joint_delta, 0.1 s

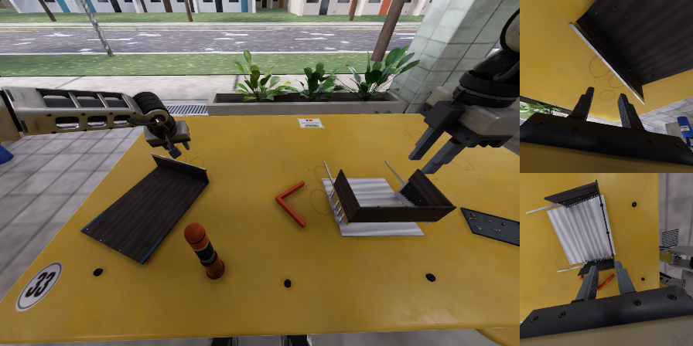R joints 121 70 -106 112 -75 99 131, 379 -323 274, 0 0 -100, -100 -1 0, 30. L joints 100 41 -118 83 -107 56 68, 609 282 135, 47 13 -87, -29 96 -1, 44. Torso joints 384. Base. Head 0 45. Camera 121 0 499, 71 0 -71, 0 -100 0

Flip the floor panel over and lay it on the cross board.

R501429499500528473565500 L498475509460533550546500 T499 B500500500 E501500
